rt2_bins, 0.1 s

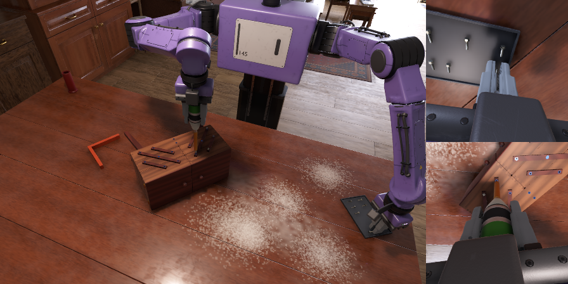R 521 -79 304, 0 0 -100, 26 -97 0, 37. L 473 521 26, -2 2 -100, 82 57 0, 7. Base. Camera 1066 182 785, -68 -25 -69, -38 93 3

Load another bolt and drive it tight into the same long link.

0 128 128 128 128 128 128 182 128 128 126 128 128 128 232 128 128 128
